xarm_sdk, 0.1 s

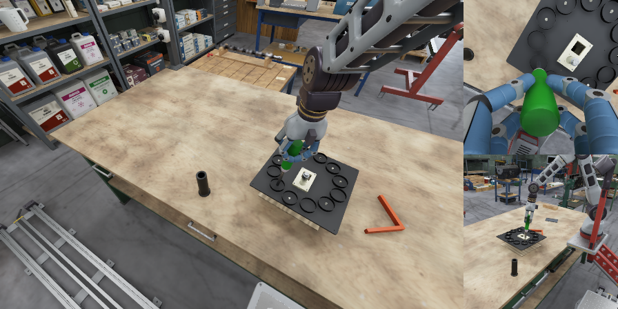R 654 264 277, 8 6 -99, 50 -87 -1, 11, tips 21 -14 144, 18 14 144, -18 4 141, -18 -6 142. Base. Head 30 48. Camera 247 229 684, 58 33 -74, 50 -87 0
arm.set_servo_cartesian([653.7, 264.3, 276.5, -179.3, -5.9, 29.6])
arm.set_gripper_position(77)
arm.move_thumb(20.9, -13.6, 143.7)
arm.move_index(18.4, 13.7, 144.4)
arm.move_middle(-18.4, 4.1, 141.3)
arm.move_ring(-18.4, -5.9, 142.1)
base.move(0.0, 0.0, 0.0)
head.move(29.7, 48.0)

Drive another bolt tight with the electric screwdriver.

arm.set_servo_cartesian([653.8, 264.3, 276.6, -179.2, -5.8, 29.6])
arm.set_gripper_position(0)
arm.move_thumb(18.8, 12.0, 128.8)
arm.move_index(18.4, -26.0, 118.3)
arm.move_middle(-18.4, -25.0, 119.6)
arm.move_ring(-18.4, 25.1, 119.4)
